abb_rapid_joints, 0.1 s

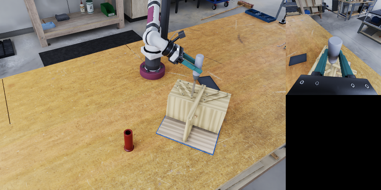R joints 35 20 98 41 85 43, 458 -63 337, 57 66 -49, 76 -66 -1, 33. Camera 1007 -669 880, -64 38 -67, 50 86 1
MoveAbsJ [34.9,19.7,98.4,40.7,85.4,43.0], vmax, fine, tool0;
g_MoveTo 32.8;

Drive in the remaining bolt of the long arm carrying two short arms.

MoveAbsJ [34.9,19.8,98.6,40.9,85.3,42.9], vmax, fine, tool0;
g_MoveTo 0.0;
